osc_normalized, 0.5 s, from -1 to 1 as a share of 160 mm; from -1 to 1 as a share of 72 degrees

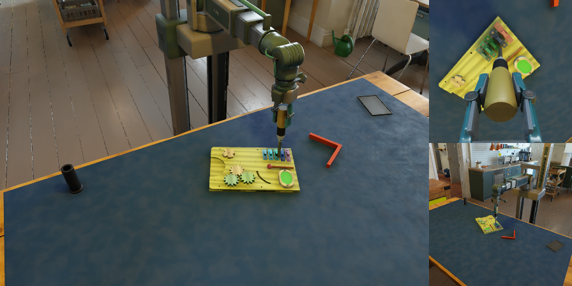R 659 -23 199, 7 2 -100, 94 34 7, 34. Base. Camera 1320 -602 872, -66 33 -67, 45 90 0

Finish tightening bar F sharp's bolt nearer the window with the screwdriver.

[0.027, 0.003, -0.008, -0.006, 0.022, -0.003, 0.49, 0.000, 0.000, 0.000]
